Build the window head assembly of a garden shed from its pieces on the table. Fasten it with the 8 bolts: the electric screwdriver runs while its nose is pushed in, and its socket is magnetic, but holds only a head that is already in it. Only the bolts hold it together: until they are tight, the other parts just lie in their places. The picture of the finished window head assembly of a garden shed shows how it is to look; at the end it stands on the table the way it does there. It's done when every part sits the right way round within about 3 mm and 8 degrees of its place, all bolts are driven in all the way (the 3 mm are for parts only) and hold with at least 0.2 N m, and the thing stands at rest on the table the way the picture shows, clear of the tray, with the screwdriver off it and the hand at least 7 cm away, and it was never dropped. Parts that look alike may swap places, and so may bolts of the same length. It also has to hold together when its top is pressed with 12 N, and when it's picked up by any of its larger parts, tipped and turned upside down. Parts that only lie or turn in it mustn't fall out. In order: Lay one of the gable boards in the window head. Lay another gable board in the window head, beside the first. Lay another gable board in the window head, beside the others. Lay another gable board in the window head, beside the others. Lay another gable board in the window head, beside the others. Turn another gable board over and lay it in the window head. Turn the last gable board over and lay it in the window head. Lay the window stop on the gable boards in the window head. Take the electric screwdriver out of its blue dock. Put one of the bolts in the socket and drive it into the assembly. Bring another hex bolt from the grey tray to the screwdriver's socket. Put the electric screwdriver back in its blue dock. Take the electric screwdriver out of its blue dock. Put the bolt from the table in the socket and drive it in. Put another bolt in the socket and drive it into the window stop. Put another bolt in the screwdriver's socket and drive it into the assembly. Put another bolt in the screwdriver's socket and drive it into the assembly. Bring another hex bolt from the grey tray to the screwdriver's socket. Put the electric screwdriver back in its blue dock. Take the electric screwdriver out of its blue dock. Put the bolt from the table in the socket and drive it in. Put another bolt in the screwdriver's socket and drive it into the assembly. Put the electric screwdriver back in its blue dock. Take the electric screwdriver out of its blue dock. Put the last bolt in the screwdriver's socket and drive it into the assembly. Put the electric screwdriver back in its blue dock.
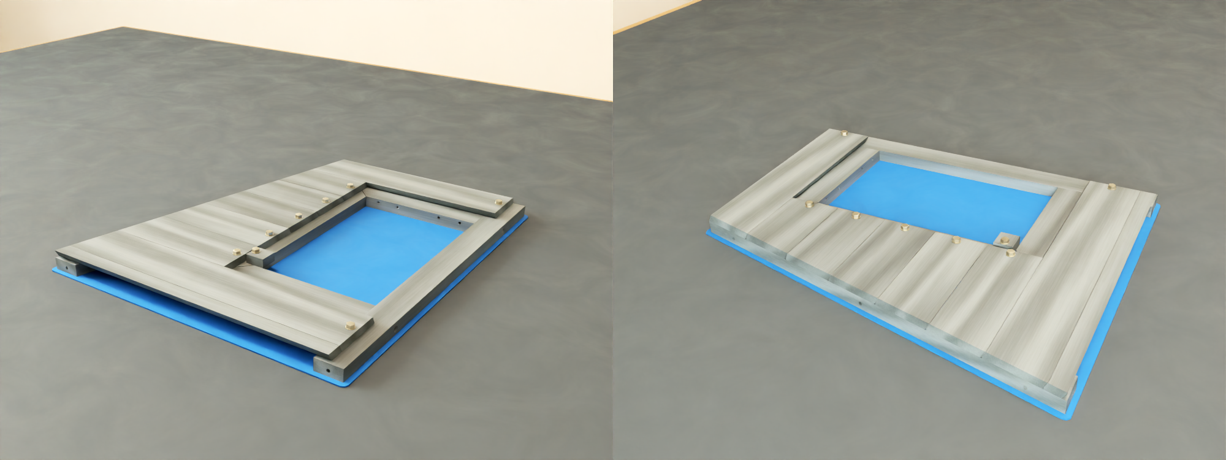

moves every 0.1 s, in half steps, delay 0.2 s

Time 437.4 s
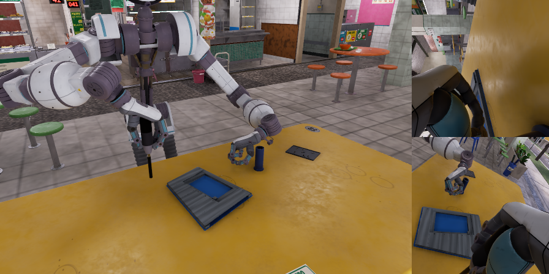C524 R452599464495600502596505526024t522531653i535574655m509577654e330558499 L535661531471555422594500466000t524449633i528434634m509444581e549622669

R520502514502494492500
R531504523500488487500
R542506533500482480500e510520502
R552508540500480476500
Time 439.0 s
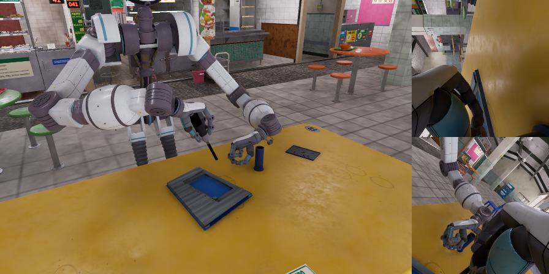C524 R504606500534593516556467576024t522531653i535574655m509577654e368581497 L535661531472555422594500466000t524449633i528434634m509444581e549622669

R576512549504470511500
R567516545507472514500
R556526540507474514500
R545532537507476512500
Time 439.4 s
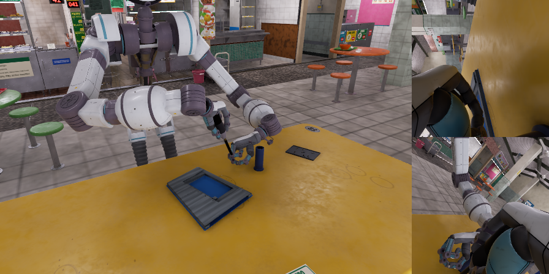C524 R518608510525594524541467585024t522531653i535574655m509577654e394580497 L535661531472555422594500466000t524449633i528434634m509444581e549622669

R527530526505486509500e558498514
R512530517
R504518506i497485495
R500510504
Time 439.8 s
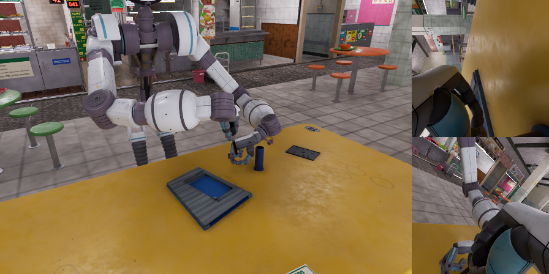C524 R526616517513594532531466588024t522531653i535574655m509577654e408581501 L535661531471555422594500466000t524449633i528434634m509444581e549622669

R499502502
Rt503533489i496485494
hold
hold
